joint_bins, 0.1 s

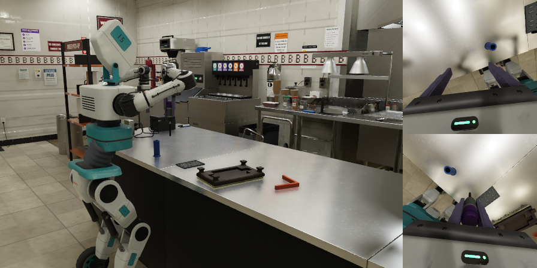R joints 114 26 -89 101 -67 96 40, 400 -73 289, 0 1 -100, 59 -81 0, 33. L joints 111 49 -85 109 -70 105 49, 398 213 291, 0 0 -100, -26 -97 0, 114. Torso joints 322. Base. Camera -755 -1749 588, 63 75 -20, 77 -64 0

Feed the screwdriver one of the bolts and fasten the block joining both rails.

128 139 128 132 128 132 120 0 128 128 128 128 128 128 128 227 128 128 128 128
